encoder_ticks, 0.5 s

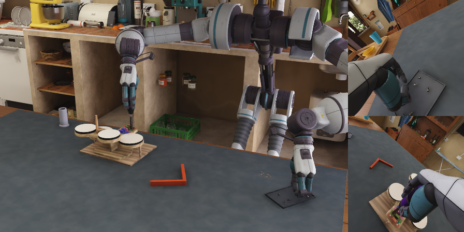R joints 29 80 0 122 73 -58 14, 612 -417 953, 3 2 -100, 94 34 3, 24, tips 23 36 153, 33 79 154, 9 81 154. L joints 83 58 -71 108 31 -75 84, 751 330 789, 4 -2 -100, -88 -48 -3, 0, tips 24 -45 133, 27 -72 135, 9 -54 93. Torso joints 418. Base. Camera 2017 472 1547, -84 -41 -37, -44 90 0
2375,2955,2052,3439,2882,1392,2206,24,23,36,153,33,79,154,9,81,154,2990,2708,1244,3277,2396,1190,3003,0,24,-45,133,27,-72,135,9,-54,93,418,0,0,2048

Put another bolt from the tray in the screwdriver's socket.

2380,2957,2051,3440,2883,1389,2207,10,23,62,144,32,69,151,8,66,147,2989,2708,1244,3277,2396,1190,3003,0,24,-45,133,27,-72,135,9,-54,93,418,0,0,2048
